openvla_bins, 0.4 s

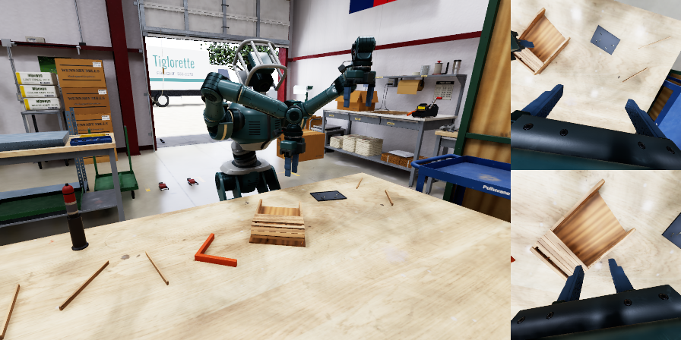R 134 5 1006, -1 95 30, 56 -25 79, 44. L 399 -258 1045, -1 95 30, 88 -14 46, 110. Base. Camera 512, 1 -95 -30

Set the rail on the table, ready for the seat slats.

145 175 122 127 233 161 103 128 128 128 128 128 128 255 128 128 128
